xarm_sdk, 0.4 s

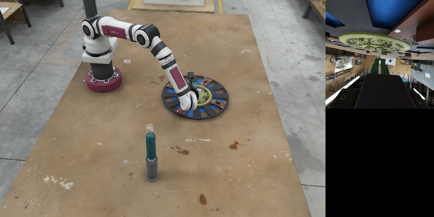R 433 -40 810, 9 92 -38, -100 9 -2, 6. Camera 385 -996 1563, -7 72 -69, 100 10 0
arm.set_servo_cartesian([433.2, -39.7, 809.6, -176.8, 67.5, -92.3])
arm.set_gripper_position(64)

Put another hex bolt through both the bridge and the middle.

arm.set_servo_cartesian([433.1, -41.1, 799.9, -177.2, 67.4, -93.2])
arm.set_gripper_position(0)
